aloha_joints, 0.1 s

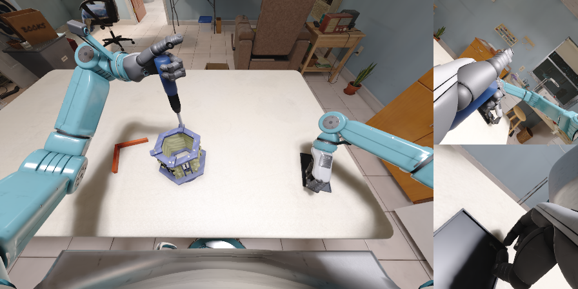R joints 60 58 -68 92 101 -104 -134, 357 -331 11, -6 9 -99, -96 26 8, 2, tips 18 34 107, 18 59 108, 6 43 74. L joints 58 27 -23 87 126 -84 32, 457 91 353, -77 -63 -2, -63 77 2, 0, tips 67 -94 80, 22 -45 80, 5 -44 79. Torso joints 242. Base. Head 0 55. Camera 166 0 525, 57 0 -82, 0 -100 0
[1.017, 0.477, -0.394, 1.512, 2.207, -1.469, 0.565, 0.00, 0.067, -0.094, 0.080, 0.022, -0.045, 0.080, 0.005, -0.044, 0.079, 1.046, 1.005, -1.187, 1.599, 1.769, -1.816, -2.332, 0.02, 0.018, 0.034, 0.107, 0.018, 0.059, 0.108, 0.006, 0.043, 0.074, 0.242, 0.000, 0.000, 0.000, 0.002, 0.961]

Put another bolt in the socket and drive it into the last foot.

[0.998, 0.474, -0.394, 1.503, 2.212, -1.470, 0.565, 0.00, 0.064, -0.096, 0.080, 0.022, -0.045, 0.075, 0.005, -0.044, 0.074, 1.048, 1.003, -1.187, 1.597, 1.770, -1.818, -2.331, 0.02, 0.017, 0.035, 0.106, 0.018, 0.059, 0.108, 0.006, 0.043, 0.073, 0.241, 0.000, 0.000, 0.000, 0.002, 0.961]
